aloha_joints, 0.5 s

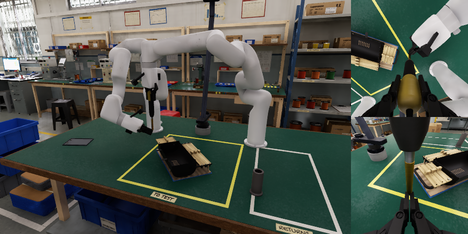R joints -18 8 -4 152 46 79 -164, 285 -245 85, -28 86 -42, 95 31 0, 2. L joints 38 28 42 76 -18 82 -131, 277 -219 290, 0 -1 -100, -50 -87 1, 34. Camera 1280 342 530, -88 -37 -30, -38 92 -2
[0.671, 0.485, 0.725, 1.335, -0.317, 1.429, -2.285, 0.39, -0.310, 0.144, -0.068, 2.646, 0.799, 1.378, -2.870, 0.02]

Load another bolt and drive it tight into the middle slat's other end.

[0.672, 0.486, 0.726, 1.332, -0.317, 1.432, -2.285, 0.00, -0.310, 0.148, -0.068, 2.645, 0.800, 1.376, -2.873, 0.13]
